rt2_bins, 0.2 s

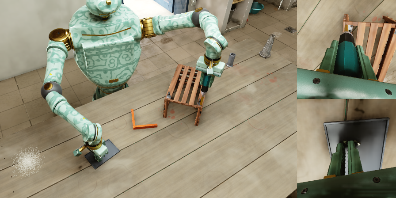R 642 -171 15, 0 0 -100, -83 -56 0, 7. L 576 372 306, -1 0 -100, -71 -70 0, 29. Base. Camera 1276 -119 1038, -66 21 -72, 29 96 1

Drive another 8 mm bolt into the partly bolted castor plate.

0 128 128 128 128 128 128 236 128 128 128 128 128 128 255 128 128 128
